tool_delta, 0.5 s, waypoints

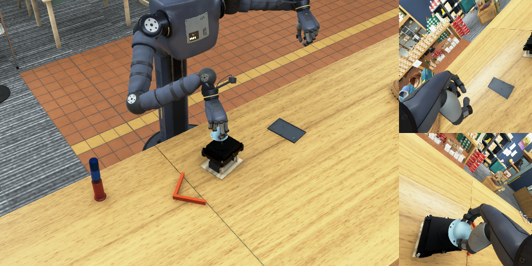R 72 1222 1357, -1 100 -1, 37 -1 -93, 36, tips 15 19 124, 24 70 126, 6 70 125, -10 43 56, -22 42 51. L 430 1040 1706, 0 100 0, -38 0 92, 4, tips 18 -33 107, 18 -61 108, 6 -43 74, -10 -40 66, -21 -39 60. Base. Camera 1415, 0 67 74, 100 1 0

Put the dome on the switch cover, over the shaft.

R511502538500500509485t501512498i498494499m500495498r500500500l500500500 L500500500500500500499t500500500i500500500m500500500r500500500l500500499
